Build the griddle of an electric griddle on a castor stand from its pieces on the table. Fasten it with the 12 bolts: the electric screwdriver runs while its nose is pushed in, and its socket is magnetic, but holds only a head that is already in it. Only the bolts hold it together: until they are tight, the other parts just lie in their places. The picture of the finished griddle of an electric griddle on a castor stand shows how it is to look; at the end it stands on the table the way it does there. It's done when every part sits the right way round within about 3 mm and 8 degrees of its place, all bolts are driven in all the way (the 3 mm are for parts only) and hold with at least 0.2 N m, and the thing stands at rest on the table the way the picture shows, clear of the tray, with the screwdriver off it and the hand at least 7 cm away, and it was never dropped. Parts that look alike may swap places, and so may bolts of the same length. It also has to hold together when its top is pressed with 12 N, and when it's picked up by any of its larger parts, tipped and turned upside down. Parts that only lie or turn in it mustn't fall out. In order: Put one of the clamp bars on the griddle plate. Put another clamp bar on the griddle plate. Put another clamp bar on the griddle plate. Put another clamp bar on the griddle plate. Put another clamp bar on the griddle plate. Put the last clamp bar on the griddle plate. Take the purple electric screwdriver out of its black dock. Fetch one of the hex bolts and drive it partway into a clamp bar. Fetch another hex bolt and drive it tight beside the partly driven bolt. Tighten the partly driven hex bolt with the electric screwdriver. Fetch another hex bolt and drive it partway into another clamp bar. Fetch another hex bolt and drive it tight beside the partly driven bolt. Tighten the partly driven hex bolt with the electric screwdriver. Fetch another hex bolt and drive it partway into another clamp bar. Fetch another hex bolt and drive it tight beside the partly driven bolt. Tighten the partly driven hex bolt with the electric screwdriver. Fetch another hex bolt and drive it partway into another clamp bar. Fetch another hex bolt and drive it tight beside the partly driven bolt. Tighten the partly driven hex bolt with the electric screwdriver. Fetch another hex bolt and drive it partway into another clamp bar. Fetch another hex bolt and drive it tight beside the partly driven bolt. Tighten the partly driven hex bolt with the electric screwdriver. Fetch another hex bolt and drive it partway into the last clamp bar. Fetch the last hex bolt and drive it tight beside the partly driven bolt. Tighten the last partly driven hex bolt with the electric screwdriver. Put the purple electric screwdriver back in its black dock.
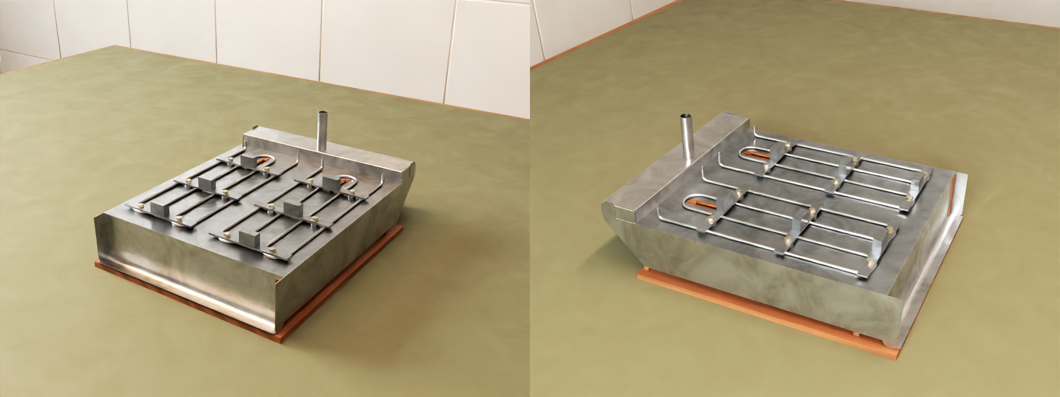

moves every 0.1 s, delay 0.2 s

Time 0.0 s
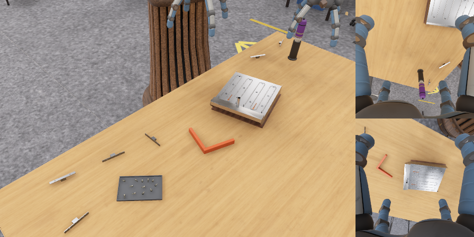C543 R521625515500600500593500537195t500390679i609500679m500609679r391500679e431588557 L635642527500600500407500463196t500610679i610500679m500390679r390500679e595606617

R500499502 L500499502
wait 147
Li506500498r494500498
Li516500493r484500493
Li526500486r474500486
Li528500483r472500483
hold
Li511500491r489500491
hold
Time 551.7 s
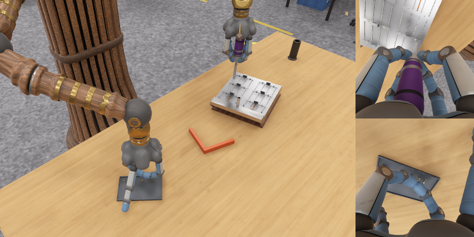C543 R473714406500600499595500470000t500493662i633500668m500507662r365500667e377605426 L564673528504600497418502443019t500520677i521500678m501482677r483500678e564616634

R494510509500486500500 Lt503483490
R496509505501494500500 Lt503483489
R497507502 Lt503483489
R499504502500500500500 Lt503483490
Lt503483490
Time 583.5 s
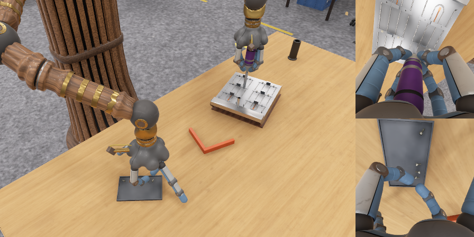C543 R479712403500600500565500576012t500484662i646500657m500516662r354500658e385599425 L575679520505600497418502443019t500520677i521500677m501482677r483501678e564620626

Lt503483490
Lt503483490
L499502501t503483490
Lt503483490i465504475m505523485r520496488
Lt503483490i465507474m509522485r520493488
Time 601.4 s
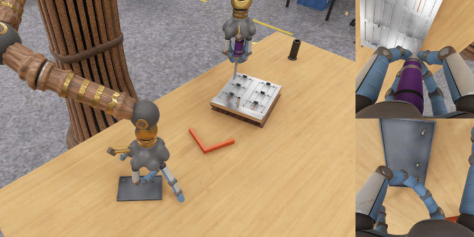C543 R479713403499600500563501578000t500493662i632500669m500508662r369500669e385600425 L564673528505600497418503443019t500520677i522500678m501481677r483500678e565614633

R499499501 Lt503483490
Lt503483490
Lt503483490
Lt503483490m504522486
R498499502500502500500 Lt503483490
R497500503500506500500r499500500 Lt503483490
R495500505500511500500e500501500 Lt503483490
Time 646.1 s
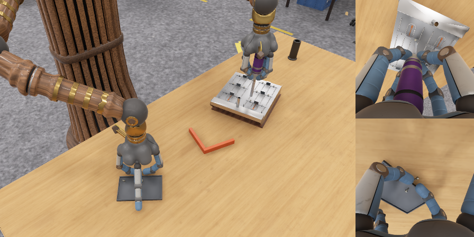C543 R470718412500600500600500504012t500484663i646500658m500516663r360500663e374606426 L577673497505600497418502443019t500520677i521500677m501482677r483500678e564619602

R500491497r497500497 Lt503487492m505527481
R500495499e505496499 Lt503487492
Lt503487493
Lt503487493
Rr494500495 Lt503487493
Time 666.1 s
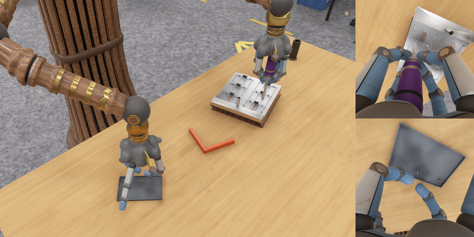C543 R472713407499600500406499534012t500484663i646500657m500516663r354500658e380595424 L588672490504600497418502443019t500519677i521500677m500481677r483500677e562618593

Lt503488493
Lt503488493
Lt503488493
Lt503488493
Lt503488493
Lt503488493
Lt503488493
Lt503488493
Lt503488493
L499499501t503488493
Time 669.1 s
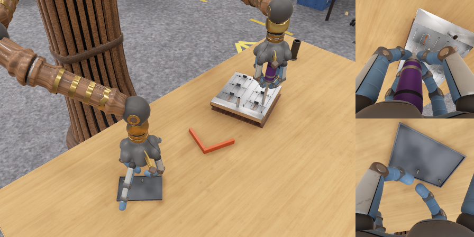C543 R472713407499600500406499534012t500484663i646500657m500516663r354500658e380595424 L588677488505600498418503443019t500519677i521500677m500481677r483500677e561619591

L498499501t503489493
Lt503489493i469494479m505528481
Lt503489493
Lt503489494m505529480
Lt503489493i468494478
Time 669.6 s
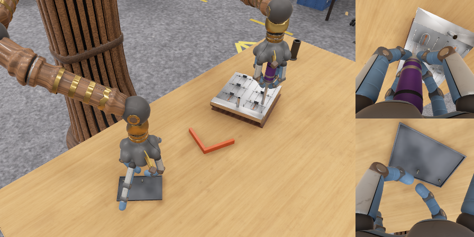C543 R472713407499600500406499534012t500484663i646500657m500516663r354500658e380595424 L588677488505600497418503443019t500519677i521500677m500481677r483500677e561619592

Lt503489494
Lt503489494
Lt503489494i469494479
Lt503489494
Lt503489494
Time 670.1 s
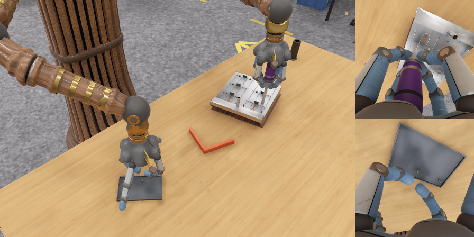C543 R472713407499600500406499534012t500484663i646500657m500516663r354500658e380595424 L588677488505600497418503443019t500519677i521500677m500481677r483500677e561619592

L500499501t503489493i468494478
L500499502t503489493
L500499502t503489494
L499500502t503489494i469494479
L499499502t503489494
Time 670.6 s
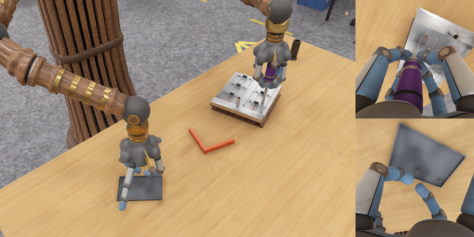C543 R472713407499600500406499534012t500484663i646500657m500516663r354500658e380595424 L588677488505600497418503443019t500520677i521500677m500481677r483500677e561619592

L499499502t503489494
L499500500t503489494m505529479
Lt503489494
L500500500t503489494i468494478m505529480
L501500501t503489494
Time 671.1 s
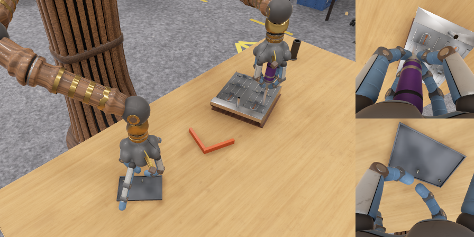C543 R472713407500600500406499534012t500484663i646500657m500516663r354500658e380595424 L588677488505600497418503443019t500519677i521500677m500481677r483500677e561620592

L501500502t503489494
L500500503t503489494m505529479
L499500503t503489494m505530479
L498500502t503489494i469494479
L498500500t503489494m505529479
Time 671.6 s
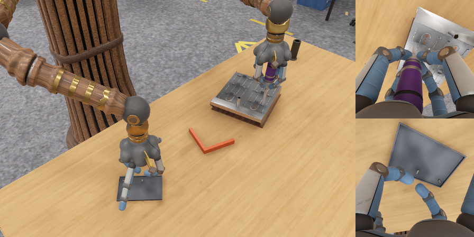C543 R472713407500600500406499534012t500484663i646500657m500516663r354500658e380595424 L588677489505600497418502443019t500520677i521500677m500481677r483500677e561620592

L499500499t503489494
L501500499t503489494i468494478m505528480
L501500501t503489494
Lt503489494m505529480
L499501502t503489494m505530479
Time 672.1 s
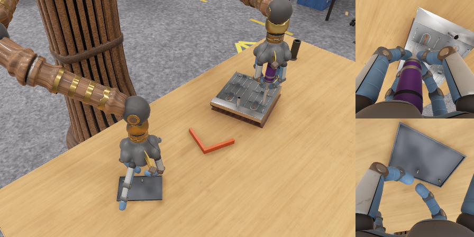C543 R472713407500600500406499534012t500484663i646500657m500516663r354500658e380595424 L588677488505600498418503443019t500519677i521500677m500481677r483500677e561620591

L499503502t503489494m505529479
L499504501t503489494i469494479m505529480
Lt503489494
L499503500t503489494i468494478
L500503501t503489494
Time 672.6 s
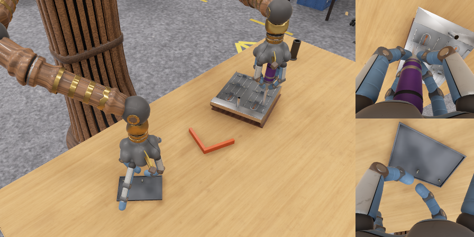C543 R472713407500600500406500534012t500484663i646500657m500516663r354500658e380595424 L588678488505600497418503443019t500519677i521500677m500481677r483500677e561620592

Lt503489494
Lt503489494
L499502502t503489493m505529479
Lt503489493e500499498
L500503501t503489494i469494479
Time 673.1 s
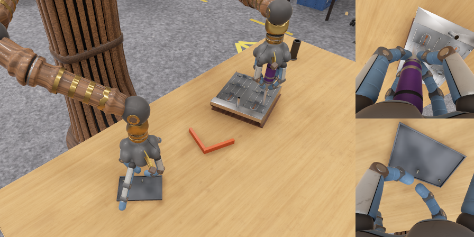C543 R472713407500600500406499534012t500484663i646500657m500516663r354500658e380595424 L588678488505600497418503443019t500519677i521500677m500481677r483500677e561620592

Lt503489494m505529480
Lt503489494i468494478
Lt503489494
L499503501t503489494
Lt503489494
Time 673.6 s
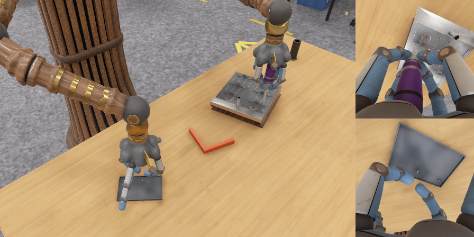C543 R472713407500600500406500534012t500484663i646500657m500516663r354500658e380595424 L588679488505600497418503443019t500520677i521500677m500481677r483500677e561620592

Lt503489494
Lt503489494
Lt503489494
Lt503489494
Lt503489494
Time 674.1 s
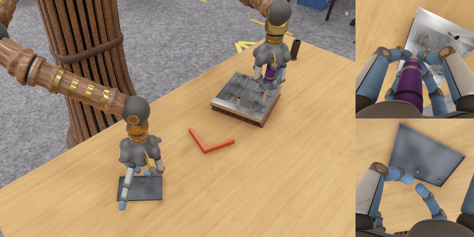C543 R472713407500600500406499534012t500484663i646500657m500516663r354500658e380595424 L588679488505600497418503443019t500520677i521500677m500481677r483500677e561620592

Lt503489494
Lt503489494
Lt503489494
L500503502t503489494
Lt503489494
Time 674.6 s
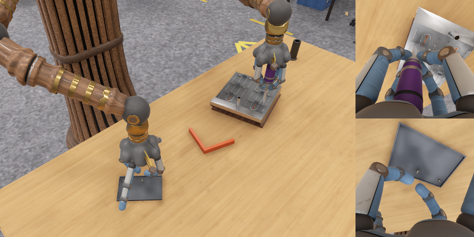C543 R472713407500600500406499534012t500484663i646500657m500516663r354500658e380595424 L588679488505600497418503443019t500520677i521500677m500481677r483500677e561620592

L500503501t503489494i469494479m505529479
Lt503489494
Lt503489494i468495478
Lt503489494
Lt503489494i466500477m510528480r520491488
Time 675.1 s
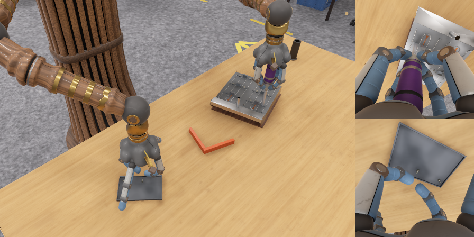C543 R472713407500600500406500534012t500484663i646500657m500516663r354500658e380595424 L588679488505600497418503443019t500520677i521499677m500481676r483501677e561620592

Lt502489494i468509477m517525482r517485489
Lt502489494i470515479m520523483r515482490
Lt502489493i471514480r516481489
Lt502489493i470514479r516481489
Lt502488493i469514479m517523483r516481489
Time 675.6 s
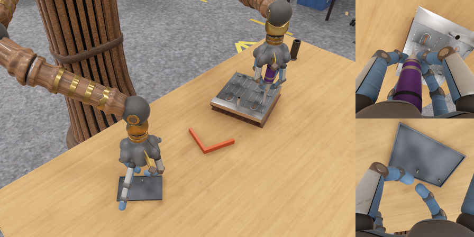C543 R472713407500600500406500534012t500484663i646500657m500516663r354500658e380595424 L588679489505600498418503442015t500519677i521491677m493485675r485506677e561620592

Lt502488493i469514479r516481489
Lt502488493
L500501500t502488493m514525482r517484488
L500498500t502488493i467511478r517486488
L500494499t502487493
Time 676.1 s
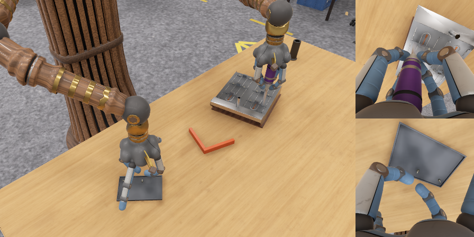C543 R472713407500600500406499534012t500484663i646500657m500516663r354500658e380595424 L588679489505600499418503443017t500519677i523496678m498483676r485500677e561620591

L499491499t502487493m512525482r517490489
L498488499t502486491m512524482r515497490
L497484501t502485491m511524483r515498491
L493485504t502485491r514499491e503496504
Re506500500 L489490509t502485491i466508477r514500492
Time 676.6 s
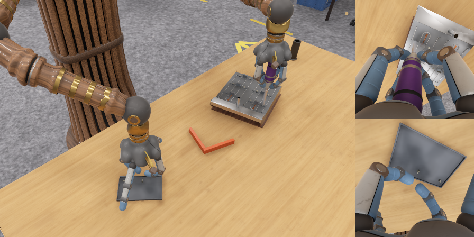C543 R472713407499600500406499534012t500484663i646500657m500516663r354500658e380595424 L588676489505600499418503443017t500520677i524498678m500484676r486492676e561619591

L486494512499500500500t503484491m510523484
L483497514t503484491i465507477m510522484r513501492
L482499514t503484490r513502492
L485499511t503484490
L490499507t503483490m510521485r513503492e499500502
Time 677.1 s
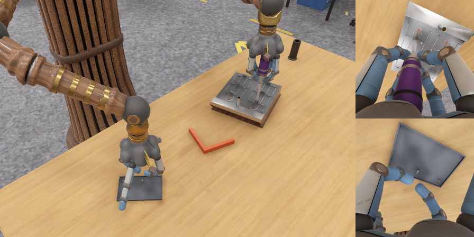C543 R472713407499600500406499534012t500484663i646500657m500516663r354500658e380594423 L581673494505600497418503443017t500520677i524499678m500484676r486493676e562621597

L494499504t503483490r513504492
Lt503483489i465506476
Lt503483489r513505492
Lt503483489m510520486
L499498501t503482489r512506492
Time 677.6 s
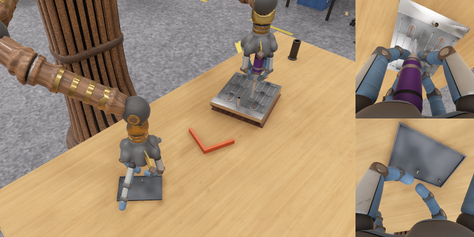C543 R472713407499600500406499534012t500484663i646500657m500516663r354500658e380594424 L577673497505600497418503443017t500520677i524498678m500484676r486494676e561623601

Lt503482489
Lt503482489r512507493
Lt503482489m510519487r512508493
Lt503482489
Lt503482489i464506476m511518487r512508493
Lt503482490r512509493
Lt503482490m511518488
Lt503482489r512510493
Lt503481488i464505475m511517488
Lt503481488r512511493
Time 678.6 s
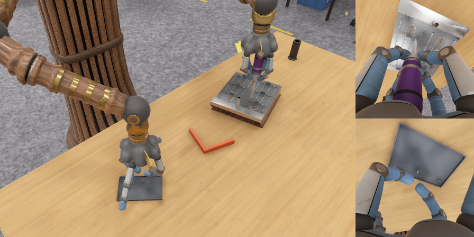C543 R472713407499600500406499534012t500484663i646500657m500516663r354500658e380594424 L577673497505600497418502443017t500521677i524499678m500484676r486495676e561623601

Lt503482488
Lt503482489m511516489r511512493
Lt503482489
Lt503481489
Lt503481489
L499498501501500499500t503481489m511515490r511512494
L499498502502500499500t503481489
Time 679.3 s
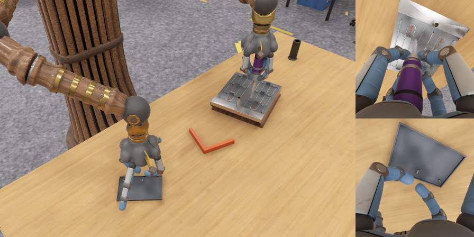C543 R472713407499600500406499534012t500484663i646500657m500516663r354500658e380594424 L577673497505600497418502443017t500521677i524498678m499484676r485496676e561623601

L499497502503500500500t503481488m511514490r511513493
L499497502502500500500t503480488
L499498501t503481488i464506474
Lt503481488
Lt503481488r511513493
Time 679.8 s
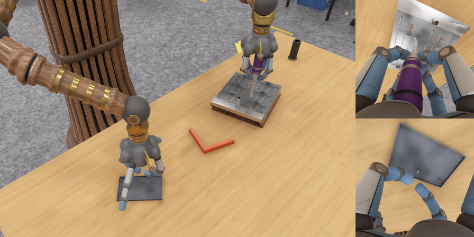C543 R472713407499600500406499534012t500484663i646500657m500516663r354500658e380594424 L577673497506600501418505443017t500521677i524498678m499484676r485498677e562622599

Lt503481489i464506475m511513491
Lt503481489
Lt503481489
Lt503481488
Lt503481488
Lt502481488
L499499501t503480487i464507475r511506493
L499502500t503480488m511514490r511502494
L500505500t503481488i464508475r511501494
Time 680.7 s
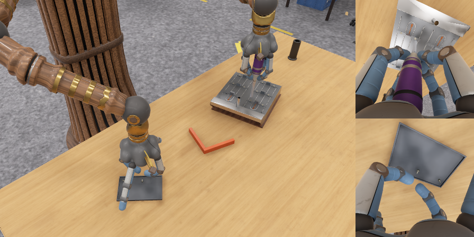C543 R472713407499600500406499534012t500484663i646500657m500516663r354500658e380594424 L577673497506600501418505443017t500521677i524498678m499484676r485506677e562622599

L500507500t503481488r511501494
L499505500t503481488m511515490r511501494
L499503500t503480488r511500494
L500501500t503480488i464509476
L500500500t503480488r511500494
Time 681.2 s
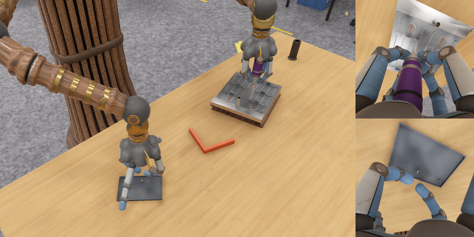C543 R472713407499600500406499534012t500484663i646500657m500516663r354500658e380594424 L577677496505600501418505443017t500521677i524498678m499484676r485505677e561623599

Lt503482489r511499494
L500500500t503482489
Lt503481488m511516489
L501501501t503481488i465510476r511498494
Lt503481488
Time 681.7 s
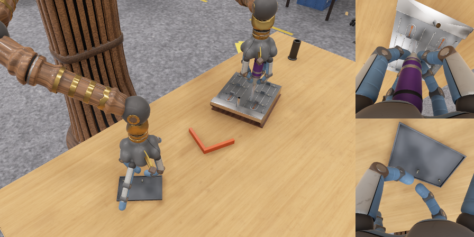C543 R472713407500600500406499534012t500484663i646500657m500516663r354500658e380594424 L577677496505600501418505443017t500520677i524498678m499484676r485504677e561624598

L500500503t503482489
L499500503t503482489r511498494
L498500502t503481489r511497494
L497500501t503481488i465510476
Lt503480488
